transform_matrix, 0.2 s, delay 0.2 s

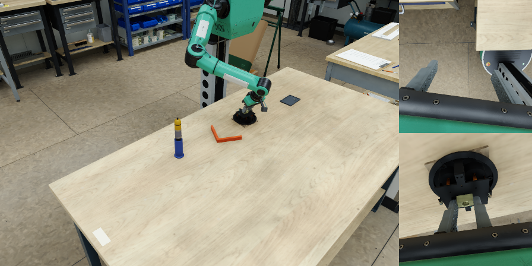R 507 -384 72, -47 9 -88, -18 -98 0, 27. L 336 475 407, 0 0 -100, -19 -98 0, 92. Base. Camera 1387 -1556 960, -59 55 -59, 68 73 0
right matrix: 0.863 -0.184 -0.470 0.507 -0.161 -0.983 0.089 -0.384 -0.478 -0.001 -0.878 0.072; gripper: 0.027
left matrix: 0.981 -0.192 0.000 0.336 -0.192 -0.981 -0.004 0.475 0.001 0.004 -1.000 0.407; gripper: 0.092
base: 0.000 0.000 0.000

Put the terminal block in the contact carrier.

right matrix: 0.863 -0.184 -0.471 0.506 -0.161 -0.983 0.089 -0.384 -0.479 -0.001 -0.878 0.070; gripper: 0.041
left matrix: 0.981 -0.192 0.000 0.337 -0.192 -0.981 -0.004 0.475 0.000 0.004 -1.000 0.407
